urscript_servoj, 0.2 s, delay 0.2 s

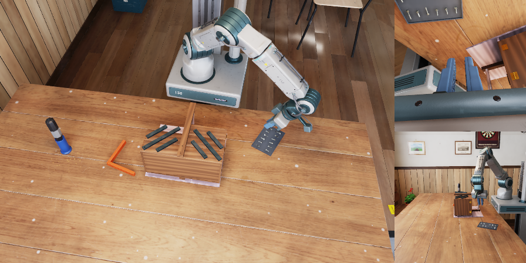R joints -32 42 34 93 -24 82 5, 340 351 940, -17 -44 -88, 93 -36 0, 13. Torso joints 502. Base. Camera 1179 246 1937, -59 -13 -80, -22 98 0
servoj([-0.5504, 0.7256, 0.5890, 1.6248, -0.4180, 1.4309, 0.0916])
rq_move(225)
set_torso([0.502])
set_base([0.000, 0.000, 0.0000])

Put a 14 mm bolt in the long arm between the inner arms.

servoj([-0.7365, 1.0860, 0.4828, 1.3146, -0.4447, 1.6992, 0.1305])
set_base([0.000, 0.000, 0.0002])
